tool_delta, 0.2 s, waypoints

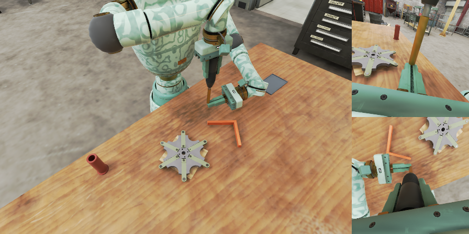R 95 418 522, 1 100 -3, -91 0 -42, 35. L 104 591 526, -96 17 -23, -24 0 97, 3. Base. Camera 712, -6 79 62, 100 7 0

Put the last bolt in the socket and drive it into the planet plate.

R500500500500500500490 L501500500500500500508 B500501500
